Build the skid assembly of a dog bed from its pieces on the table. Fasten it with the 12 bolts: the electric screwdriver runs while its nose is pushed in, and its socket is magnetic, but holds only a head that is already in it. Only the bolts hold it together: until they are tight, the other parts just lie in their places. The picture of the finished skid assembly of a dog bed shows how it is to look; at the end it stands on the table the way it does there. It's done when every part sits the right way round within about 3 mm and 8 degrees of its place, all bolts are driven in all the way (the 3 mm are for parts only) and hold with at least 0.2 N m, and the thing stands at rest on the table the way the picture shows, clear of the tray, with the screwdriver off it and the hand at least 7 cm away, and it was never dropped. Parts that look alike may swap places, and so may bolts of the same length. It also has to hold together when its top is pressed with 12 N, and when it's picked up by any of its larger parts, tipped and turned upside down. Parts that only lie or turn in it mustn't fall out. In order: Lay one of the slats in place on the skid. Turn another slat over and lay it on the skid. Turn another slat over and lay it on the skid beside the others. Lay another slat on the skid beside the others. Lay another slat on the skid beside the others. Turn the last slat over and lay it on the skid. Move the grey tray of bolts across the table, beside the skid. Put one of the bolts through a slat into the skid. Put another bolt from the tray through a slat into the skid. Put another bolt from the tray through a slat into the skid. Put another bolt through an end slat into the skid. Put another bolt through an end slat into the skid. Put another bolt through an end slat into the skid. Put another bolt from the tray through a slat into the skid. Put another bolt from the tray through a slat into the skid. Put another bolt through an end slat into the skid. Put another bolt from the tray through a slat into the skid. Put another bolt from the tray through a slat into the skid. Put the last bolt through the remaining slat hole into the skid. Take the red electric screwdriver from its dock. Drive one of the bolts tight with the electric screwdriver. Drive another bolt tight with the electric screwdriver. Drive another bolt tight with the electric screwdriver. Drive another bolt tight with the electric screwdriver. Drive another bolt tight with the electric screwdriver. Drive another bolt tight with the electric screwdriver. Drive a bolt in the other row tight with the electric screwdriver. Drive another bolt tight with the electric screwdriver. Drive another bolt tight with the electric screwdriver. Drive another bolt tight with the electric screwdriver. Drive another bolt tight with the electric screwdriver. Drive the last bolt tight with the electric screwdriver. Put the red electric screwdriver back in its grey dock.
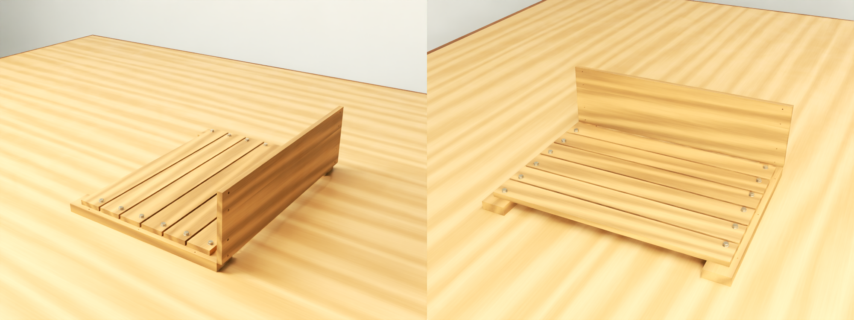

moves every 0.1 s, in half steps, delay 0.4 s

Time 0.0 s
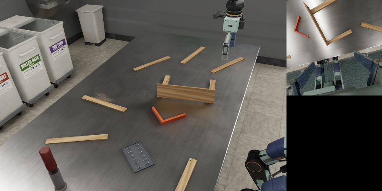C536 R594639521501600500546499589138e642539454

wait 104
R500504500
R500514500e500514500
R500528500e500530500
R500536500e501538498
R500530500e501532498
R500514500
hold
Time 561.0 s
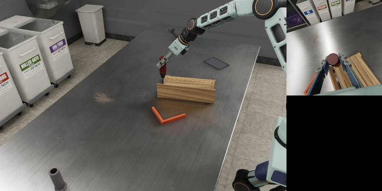C536 R517662547445578528546501589036e606569467

hold
R500512500
hold
hold
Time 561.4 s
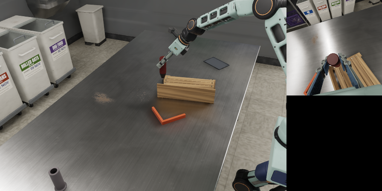C536 R517662547445578528546501589036e606569467

R500512500
hold
R500512500
hold
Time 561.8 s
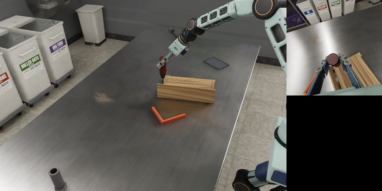C536 R517662547445578528546500589036e606569467

R500512500
hold
R500512500
hold
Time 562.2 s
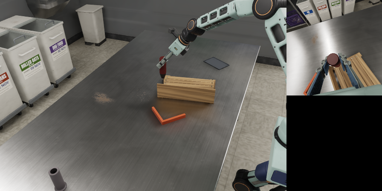C536 R516662547445578528546500589036e606569467

R500512500
hold
hold
R502512501
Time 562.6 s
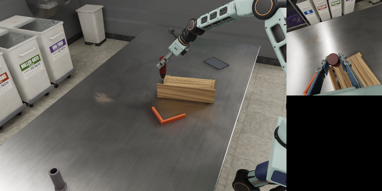C536 R516662547445578528546501589036e606569467

hold
R500514500
R500514500
hold
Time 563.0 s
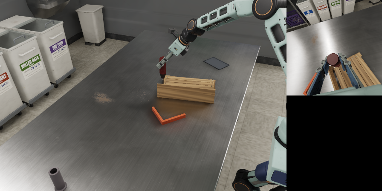C536 R517662547445578528546501589036e606569467

hold
hold
hold
hold
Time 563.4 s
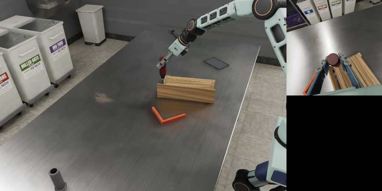C536 R516663547444578528545500589036e606569467

hold
hold
hold
hold
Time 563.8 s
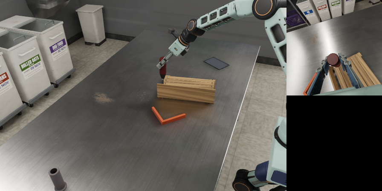C536 R517663547445578528546501589036e606569467

R506508502497500501500
R513500506496500507500
R523500512491500514500
R533504520487500519500
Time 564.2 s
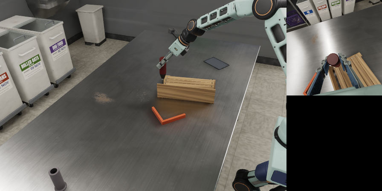C536 R517663547445578528546501589036e606569467

R539510522485500525500
R543512523483502526500
R543514523483502526500
R541518522484500524500
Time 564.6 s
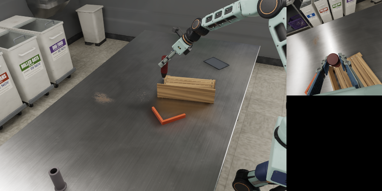C536 R521662549437574524545510589036e615572472

R535516520487500521500
R527508515489500515500
R516500510493500508500
R508496503
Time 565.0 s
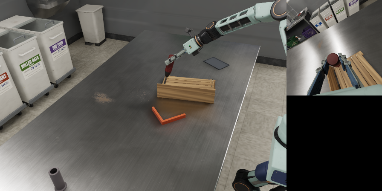C536 R530664555423561516542529586036e633582482

hold
hold
hold
hold
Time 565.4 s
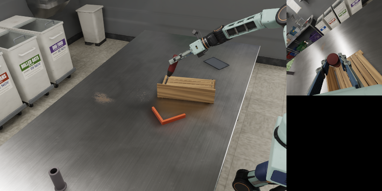C536 R534665557418556513539538584036e638588485

hold
hold
hold
hold
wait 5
